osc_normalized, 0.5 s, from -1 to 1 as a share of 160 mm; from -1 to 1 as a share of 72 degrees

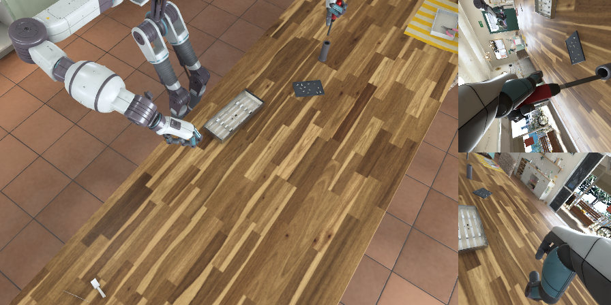R 558 -581 283, 0 0 -100, 86 51 0, 17, tips 25 32 133, 26 85 135, 9 55 93. L 748 418 303, 91 7 -41, -7 100 3, 0, tips 84 -118 98, 32 -45 92, 8 -44 85. Base. Camera 1125 -1093 1469, -30 42 -86, 82 58 0

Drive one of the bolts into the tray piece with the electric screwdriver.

[0.000, 0.000, 0.000, 0.000, 0.000, 0.000, 0.71, 0.000, 0.000, 0.000, 0.000, 0.000, 0.000, 0.000, 0.000, 0.000, 0.000, 0.000, 0.000, 0.000, 0.000, 0.000, 1.00, 0.000, 0.000, 0.000, -0.004, 0.008, -0.007, 0.000, 0.000, 0.000, 0.000, 0.000, 0.000]
